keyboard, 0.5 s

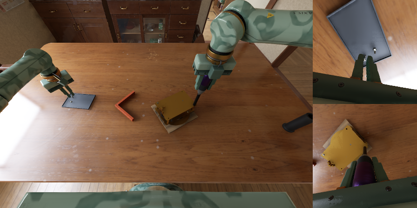R 177 336 318, 0 100 0, 100 0 0, 34. L -458 497 412, 0 100 0, -71 0 -70, 9. Base. Head 0 55. Camera 535, 0 82 57, 100 0 0

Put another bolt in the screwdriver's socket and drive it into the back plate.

R> a2 r18 x34 L> a1 f18 s2 e5
